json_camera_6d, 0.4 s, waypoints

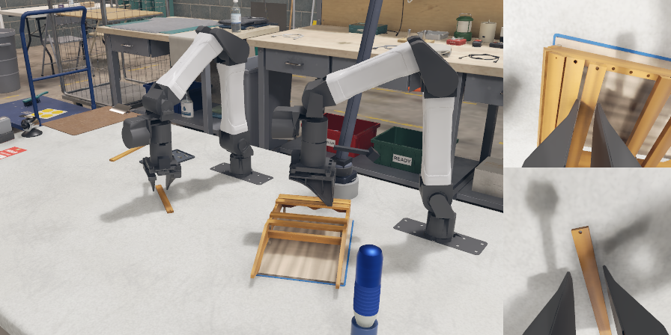R -250 51 1446, -2 94 35, 94 -10 31, 34. L 182 75 1228, 0 92 38, -23 37 -90, 19. Camera 618, -2 -92 -38
{"right": {"position": [-0.250, 0.051, 1.446], "rotation": [-0.328, -0.338, 0.882, 0.945, -0.100, 0.312], "gripper": 0.034}, "left": {"position": [0.182, 0.075, 1.228], "rotation": [0.973, 0.089, -0.212, -0.230, 0.374, -0.898], "gripper": 0.019}}

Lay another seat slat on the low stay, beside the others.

{"right": {"position": [-0.248, 0.058, 1.451], "rotation": [-0.327, -0.349, 0.878, 0.945, -0.128, 0.301], "gripper": 0.034}, "left": {"position": [0.182, 0.075, 1.228], "rotation": [0.973, 0.087, -0.213, -0.230, 0.374, -0.898], "gripper": 0.019}}
